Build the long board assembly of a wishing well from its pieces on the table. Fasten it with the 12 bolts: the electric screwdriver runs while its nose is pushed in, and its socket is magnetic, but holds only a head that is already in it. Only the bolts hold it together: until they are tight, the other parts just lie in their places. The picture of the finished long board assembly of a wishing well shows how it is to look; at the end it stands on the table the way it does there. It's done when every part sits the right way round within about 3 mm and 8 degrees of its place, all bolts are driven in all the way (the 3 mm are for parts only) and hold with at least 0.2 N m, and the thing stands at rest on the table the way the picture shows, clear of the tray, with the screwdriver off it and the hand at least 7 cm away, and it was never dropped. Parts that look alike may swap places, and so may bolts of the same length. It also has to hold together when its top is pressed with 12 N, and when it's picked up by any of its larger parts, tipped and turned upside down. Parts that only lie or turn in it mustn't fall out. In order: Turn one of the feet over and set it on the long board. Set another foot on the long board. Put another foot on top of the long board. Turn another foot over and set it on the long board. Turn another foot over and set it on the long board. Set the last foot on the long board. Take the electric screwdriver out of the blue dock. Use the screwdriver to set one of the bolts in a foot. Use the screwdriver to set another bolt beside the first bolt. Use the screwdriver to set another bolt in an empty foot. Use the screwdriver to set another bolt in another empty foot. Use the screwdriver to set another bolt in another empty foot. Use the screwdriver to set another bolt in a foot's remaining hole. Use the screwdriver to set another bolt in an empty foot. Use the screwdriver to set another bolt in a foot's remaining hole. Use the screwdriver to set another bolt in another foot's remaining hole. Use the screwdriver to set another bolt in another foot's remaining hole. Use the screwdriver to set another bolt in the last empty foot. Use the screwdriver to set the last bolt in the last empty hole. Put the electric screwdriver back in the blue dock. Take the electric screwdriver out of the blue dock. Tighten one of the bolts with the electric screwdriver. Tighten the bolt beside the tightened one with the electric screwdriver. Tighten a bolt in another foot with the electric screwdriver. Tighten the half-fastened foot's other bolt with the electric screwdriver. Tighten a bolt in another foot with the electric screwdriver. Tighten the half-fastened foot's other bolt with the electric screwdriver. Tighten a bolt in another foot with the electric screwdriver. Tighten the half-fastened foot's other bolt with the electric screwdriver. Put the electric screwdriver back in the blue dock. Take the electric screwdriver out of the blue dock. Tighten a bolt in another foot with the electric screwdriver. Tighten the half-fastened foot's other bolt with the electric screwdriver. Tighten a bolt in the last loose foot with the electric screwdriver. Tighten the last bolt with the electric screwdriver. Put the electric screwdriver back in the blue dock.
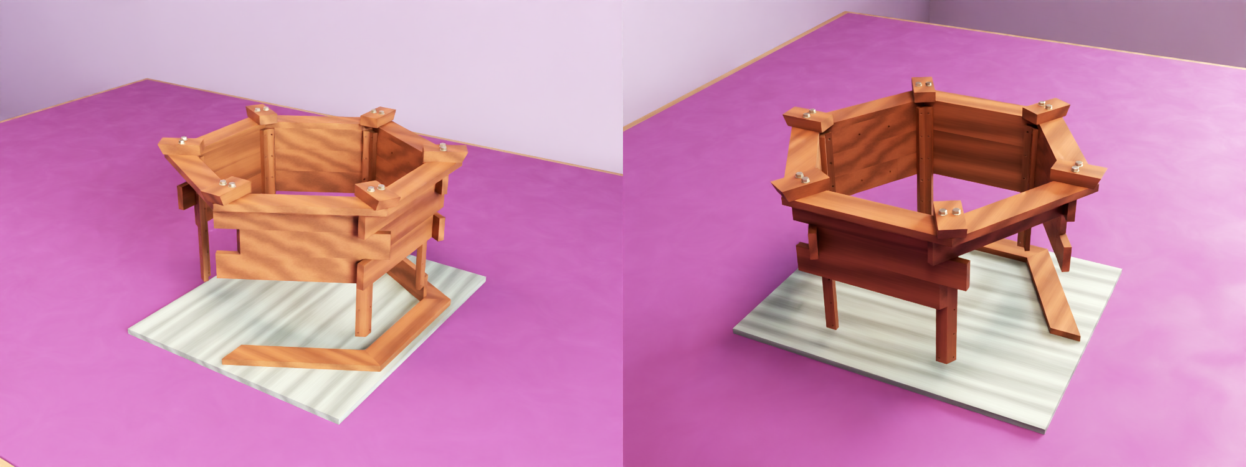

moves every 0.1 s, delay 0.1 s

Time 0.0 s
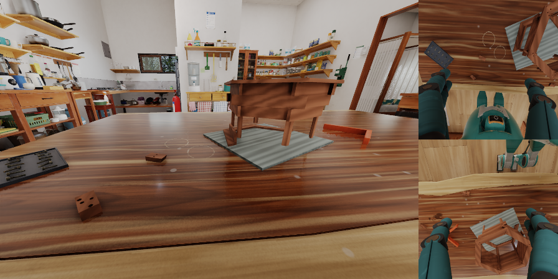C521 R565462292500600500401500489126t500425646i512574647m488574647e622421248 L476456326500600500599500511126t500575645i512426647m488426647e419427287 E495520

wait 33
R500498500 L500498500
R500493499e498489494 L500492499
R500486499501500500500e495476488 L500484499501500500500e502492501
R500479499e493466485 L500478498e503487500
R500474499e491458483 L500474499e504479497
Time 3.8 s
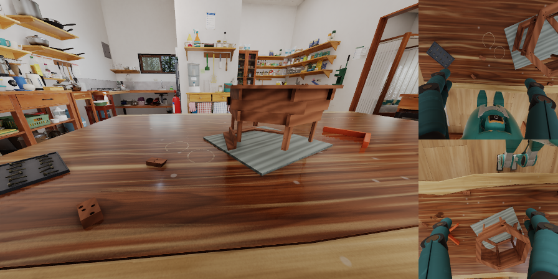C521 R565461292500600501401500489126t500425646i512574647m488574647e621420245 L476455325500600501599500510126t500575645i512426647m488426647e419429287 E495520

R500469499501500500500e489451480 L500468499501500500500e504470494
R500466498e487444478 L500465498e505466491
R500465498e485438477 L500464498501500500500e506462488
R500466498501500500500e484435479 L500466498e507462486
R500469499e483434481 L500469499e509465484
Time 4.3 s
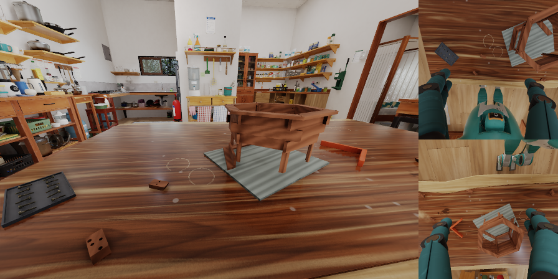C521 R565458289500600502401500489126t500425646i512574647m488574647e612410231 L476452322500600502599500511126t500575645i512426647m488426647e422427280 E495520

R501475500e483437485 L500475500e512471483
R501483501e488448493 L500484502e514480484
R500490503499500501500e497462503 L500493504499500500500e515490487
R500499505498500501500e501476509 L500502505498500500500e514500492
R500504504498500500500 L500507504e509505495
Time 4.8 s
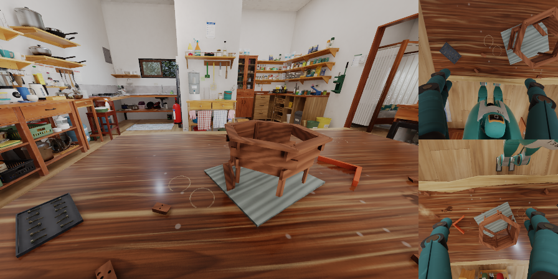C521 R565464288500600501401500489126t500425646i512574647m488574647e603406222 L476458321500600501599500511126t500575645i512426647m488426647e428430272 E495520

Re502496505 L499506502
hold
hold
hold
hold
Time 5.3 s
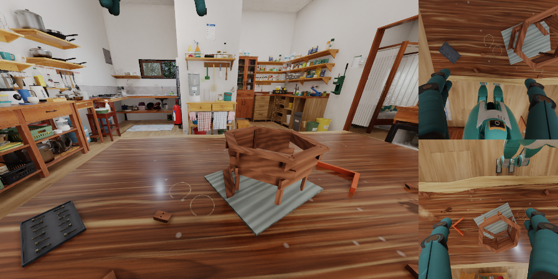C521 R565471288500600500401500489126t500425646i512574647m488574647e603407224 L476466322500600500599500511126t500575645i512426647m488426647e430437271 E495520

hold
hold
hold
hold
hold
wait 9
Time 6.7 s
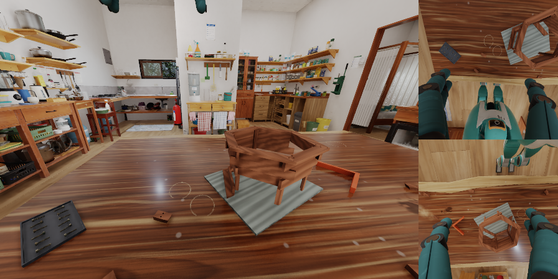C521 R565470288500600500401500489126t500425646i512574647m488574647e603407224 L476465322500600500599500511126t500575645i512426647m488426647e430436271 E495520

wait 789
B499501500
B491506500
B479514500
B469521500
B467522500
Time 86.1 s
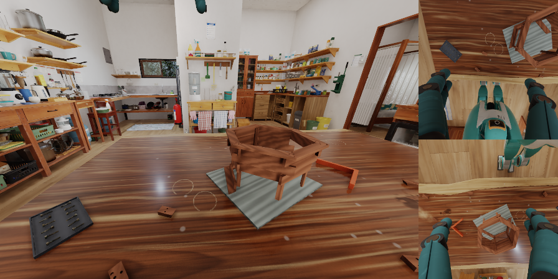C521 R565471288500600499401500489126t500425646i512574647m488574647e603407225 L476465322500600500599500511126t500575645i512426647m488426647e430436272 E495520

B474518500
B487509500
hold
hold
hold
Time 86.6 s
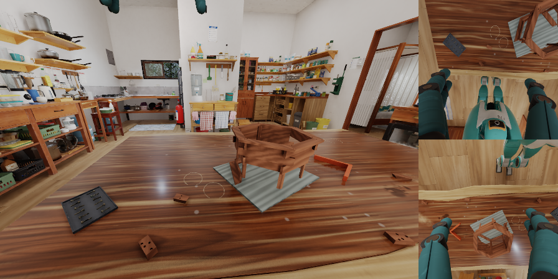C521 R565471288500600500401500489126t500425646i512574647m488574647e603407223 L476465322500600500599500511126t500575645i512426647m488426647e430436271 E495520

hold
hold
hold
hold
hold
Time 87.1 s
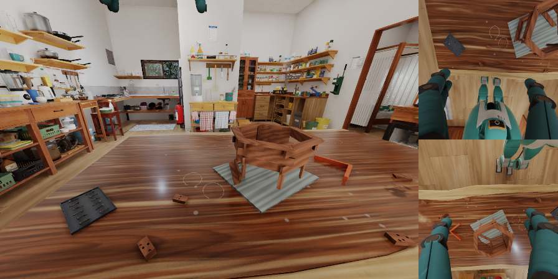C521 R565470288500600500401500489126t500425646i512574647m488574647e603407224 L476465322500600500599500511126t500575645i512426647m488426647e430436271 E495520

hold
hold
hold
L500501501
hold
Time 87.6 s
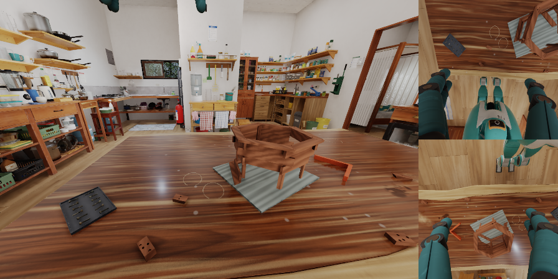C521 R565470288500600500401500489126t500425646i512574647m488574647e603407224 L476465322500600500599500511126t500575645i512426647m488426647e430436271 E495520

hold
hold
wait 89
Re504503502
Re513510508
Re519516512
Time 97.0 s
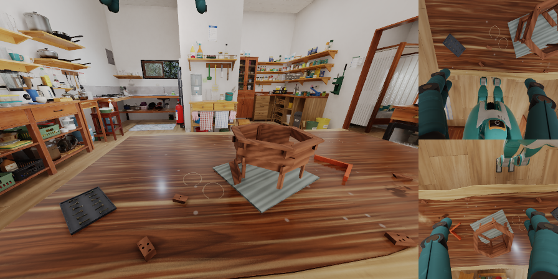C521 R565470288500600500401500489126t500425646i512574647m488574647e604408224 L476465322500600500599500511126t500575645i512426647m488426647e430436271 E495520

Re519518513
Re517519514
Re515518513
Re512517512
Re510515511
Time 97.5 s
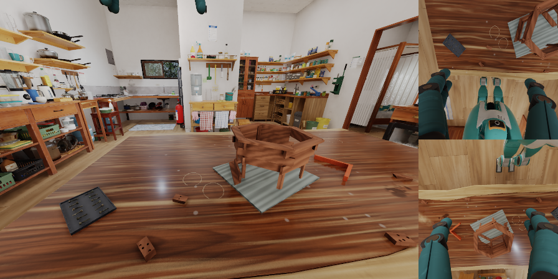C521 R565470288500600500401500489126t500425646i512574647m488574647e613417231 L476465322500600500599500511126t500575645i512426647m488426647e430436271 E495520

R500501500e509515512
Re508513509
Re506513510
Re506514510
Re506513509
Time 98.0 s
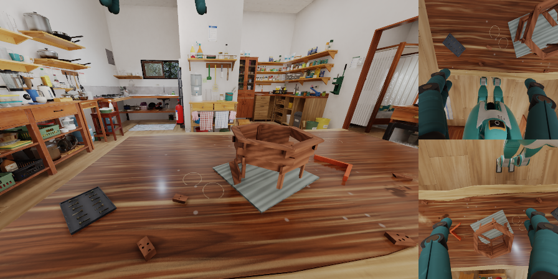C521 R565470288500600500401500489126t500425646i512574647m488574647e618425237 L476465322500600500599500511126t500575645i512426647m488426647e430436271 E495520

Re504512509
Re504511507
Re503512509 Le501501500
Re503512508
Re502510507 Le502496497
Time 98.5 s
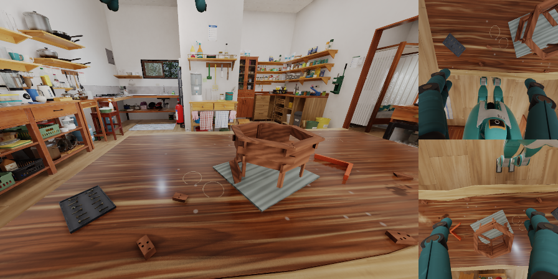C521 R565469288500600500401500489126t500425646i512574647m488574647e620431241 L476464322500600501599500511126t500575645i512426647m488426647e430437272 E495520

Re501514511
Re502510506
Re501511509
Le500502502
R500497500e500503501
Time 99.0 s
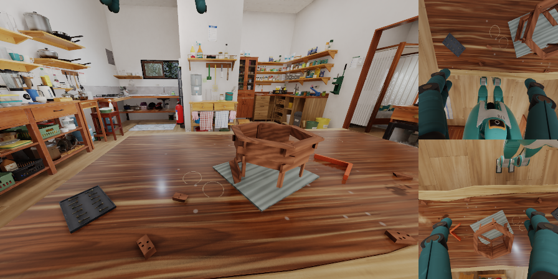C521 R565470289500600499401500489126t500425646i512574647m488574647e621436246 L476465322500600500599500511126t500575645i512426647m488426647e430436272 E495520

hold
hold
hold
hold
hold
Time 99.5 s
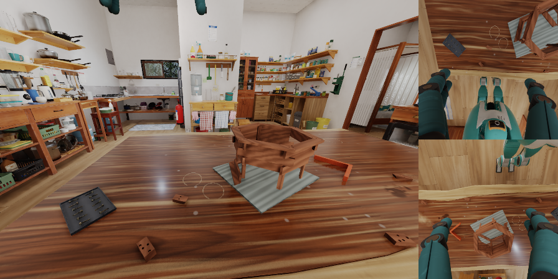C521 R565471288500600500401500489126t500425646i512574647m488574647e621439246 L476466322500600500599500511126t500575645i512426647m488426647e430436271 E495520

hold
hold
hold
hold
hold
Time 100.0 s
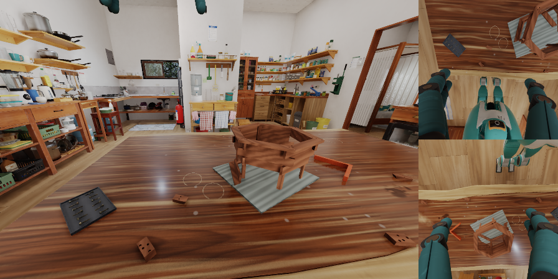C521 R565471288500600500401500489126t500425646i512574647m488574647e621439246 L476465322500600500599500511126t500575645i512426647m488426647e430436271 E495520

hold
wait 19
R500501501501502500500 L496502499500499500500
R501505503502506499500 L487507496500497500500e481498496
R505508504505511499500e505496490 L475514493500493500500e467494490
R513509505507518500500 L464521490500486500500e458491483
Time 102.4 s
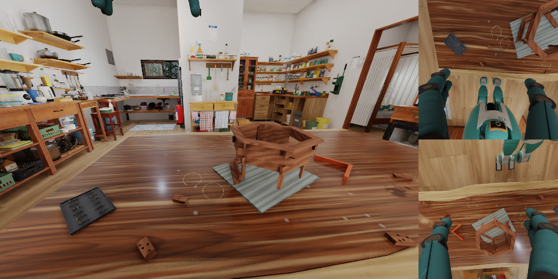C521 R566472289501600502400501495126t500425646i512574647m488574647e621439246 L472467321500600500599500514126t500575645i512426647m488426647e426436270 E495520

R517506504508518500500e511495478 L466519488500484500500
R511505502504511500500e505493485 L481512493500490499500
Re500491491
Re498492495
Re498492494 L500500501
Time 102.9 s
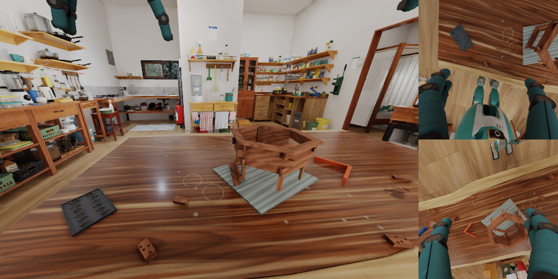C521 R571476291502599510401500516126t500425646i512574647m488574647e625437238 L462476317500600501595499531126t500575645i512426647m488426647e412435263 E495520

Re498492494
Re498491494
Re497491493
Re497491493
Re496491493
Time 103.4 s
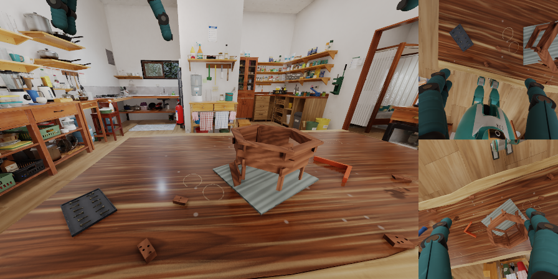C521 R571476291502599510401500516126t500425646i512574647m488574647e623432235 L461476317500600501595499530126t500575645i512426647m488426647e412435263 E495520

Re496490493
Re495490492
Re494487490 L501497500500500500500e501497500
Re493489493 L500503500
Re492486489
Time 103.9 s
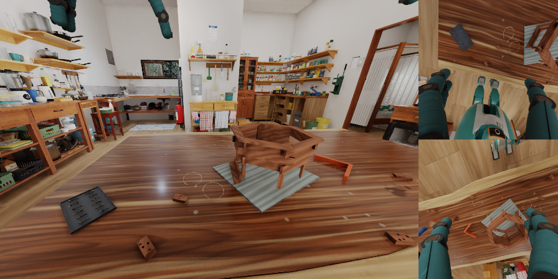C521 R571474291502599510401500516126t500425646i512574647m488574647e621425231 L461474317500600500595500531126t500575645i512426647m488426647e412434265 E495520

Re490485490
Re489485490
Re487482488
Re484481488
Re482481488
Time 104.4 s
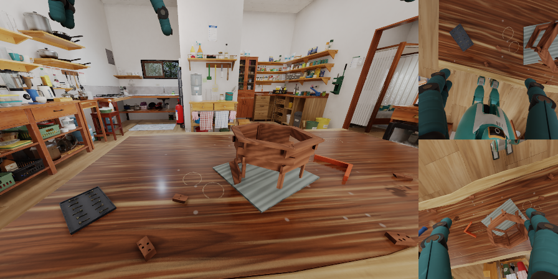C521 R571474291502599510401500516126t500425646i512574647m488574647e615417226 L461474317500600500595500531126t500575645i512426647m488426647e412434264 E495520

R506506500502506501500t500508500i500492500m500492500 L489508498500495500500
R517513501505516504500t500512500i500488500m500488500e521515490 L471517493500485500500
R523524500506523508500t500511500i500489500m500489500 L458524489500479500500
R522534497505525511500t500509499i500490499m500490499e534531486 L455526487500478500500
R516542497503522514500t500507500i500489500m500489500 L455527486500477500500
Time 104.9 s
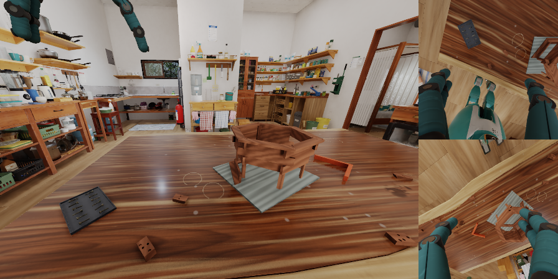C521 R578482291496599517409490540108t500437646i512562647m488562647e619418220 L448481314500600500586500551126t500575645i512426647m488426647e402436259 E495520

R507549499500516515500t500506500i500489500m500489500 L456527487499477500500
R498554502498512516500t500506500i500488500m500488500 L456527488499477500500
R487551506496507517500t500507500i500489500m500489500 L457526487500477500500
R478543509495502517500t500507500i500489500m500489500 L459524487500479500500
R472533511495498515500t500508500i500488500m500488500e525573532 L465521490500482500500e482505478
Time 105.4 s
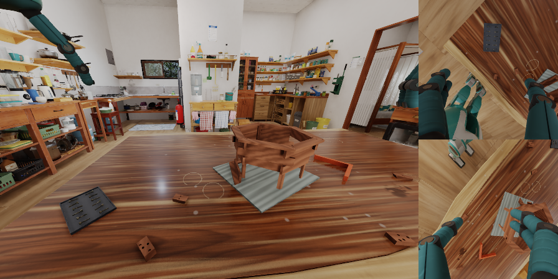C521 R576508292471594516427467560082t500447646i512545647m488545647e632435220 L425496306500600500556499583126t500575645i512426647m488426647e384442246 E495520

R467526513496496513500t500508500i500488500m500488500 L470519492500485500500
R461523515496492510500t500509500i500488500m500488500 L474516493500487500500
R456523515496490509500t500509500i500494500m500494500 L476515493499488500500
R452522514497488508500t500509500i500495500m500495500 L481511495
R451521512498487506500t500512500i500496500m500496500 L486508497500498500500
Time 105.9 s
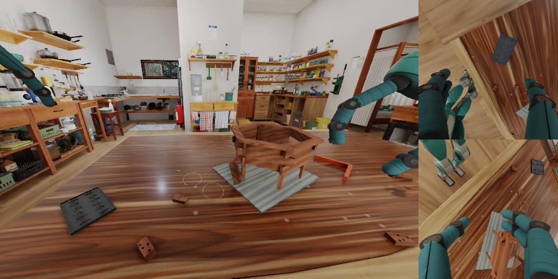C521 R555522299450587503428457554055t500459646i512531647m488531647e637474241 L410505302501600500533500594126t500575645i512426647m488426647e376446236 E495520

R451520511498485505500t500512500 L493504498
R450518510499484504500t500507499i500493499m500493499 L497501499
R448518508500484502500t500515496i500487497m500487497
R448518506501483501500t500502500i500500499m500500499
R448518504502481500500i500504501m500504501
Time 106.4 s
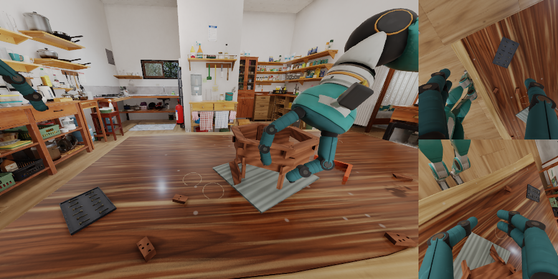C521 R527533303446583485418453533028t500476644i512521645m488521645e619494264 L407507301501600500533500595126t500575645i512426647m488426647e374447233 E495520

R448519503504480499500
R449519500505480497500
R449520497506479496500i500501500m500501500
R450520495508478495500
R450520493509477493500
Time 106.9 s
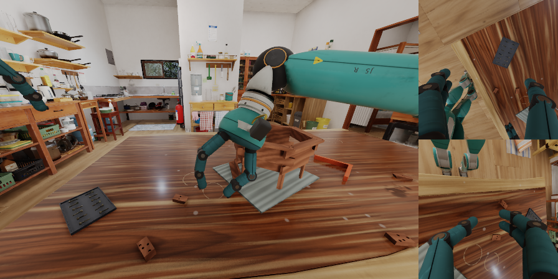C521 R499543303458587473410456495037t500472646i512527647m488527647e591501280 L407507301500600500533500595126t500575645i512426647m488426647e374447233 E495520

R451519491511476492500
R456518489513477492500
R461518489514478491500
R467517491514479491500
R473516493514481491500
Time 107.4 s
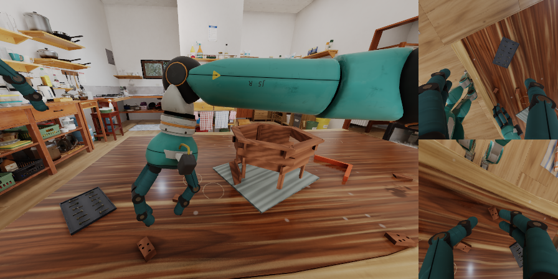C521 R476554298484597481418476449038t500472646i512527647m488527647e560499287 L407507301501600500533500595126t500575645i512426647m488426647e374447233 E495520

R479516494513483492500
R484515495511486494500
R488514495509489495500
R493514497506494497500
R497514499
